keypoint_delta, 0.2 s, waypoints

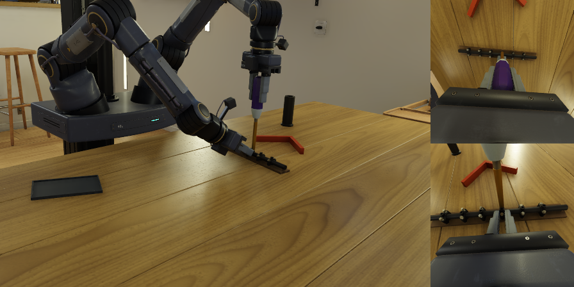R 108 373 1130, 68 53 51, 60 0 -80, 11. L 130 218 1145, -1 100 0, 60 1 -80, 31. Base. Camera 397, 1 30 95, 100 -5 0

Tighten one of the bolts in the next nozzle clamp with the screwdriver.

R500501501502501495497501502 L500504500481499525519500475 B500500500
